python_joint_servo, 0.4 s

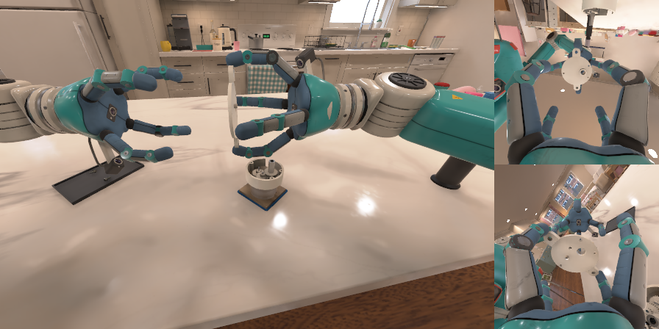R joints 31 38 -41 105 -54 39 -69, 402 -16 180, 0 100 -1, -10 -1 -99, 100, tips 0 -58 124, 75 0 122, 0 55 123, -84 0 118. L joints 36 48 -47 99 -31 49 47, 408 77 179, -10 -99 0, 65 -6 -76, 98, tips 0 56 123, 55 0 123, 0 -55 123, -55 0 124. Torso joints 410. Base. Head -5 35. Camera 165 -8 259, 82 -7 -57, -8 -100 0
right.servo_j([0.548, 0.658, -0.719, 1.836, -0.942, 0.685, -1.207])
right.gripper.move(0.100)
right.move_thumb(0.000, -0.058, 0.124)
right.move_index(0.075, 0.000, 0.122)
right.move_middle(0.000, 0.055, 0.123)
right.move_ring(-0.084, 0.000, 0.118)
left.servo_j([0.632, 0.846, -0.813, 1.732, -0.542, 0.857, 0.821])
left.gripper.move(0.098)
left.move_thumb(0.000, 0.056, 0.123)
left.move_index(0.055, 0.000, 0.123)
left.move_middle(0.000, -0.055, 0.123)
left.move_ring(-0.055, 0.000, 0.124)
torso.move(0.410)
base.move(0.000, 0.000, 0.000)
head.move(-0.085, 0.612)

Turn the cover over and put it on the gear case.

right.servo_j([0.568, 0.611, -0.745, 1.820, -0.972, 0.654, -1.215])
right.gripper.move(0.085)
right.move_thumb(0.000, -0.051, 0.124)
right.move_middle(0.000, 0.043, 0.123)
left.servo_j([0.648, 0.807, -0.834, 1.734, -0.556, 0.819, 0.829])
left.gripper.move(0.100)
left.move_thumb(0.000, 0.057, 0.123)
left.move_index(0.056, 0.000, 0.123)
left.move_middle(0.000, -0.056, 0.123)
left.move_ring(-0.056, 0.000, 0.123)
head.move(-0.082, 0.612)
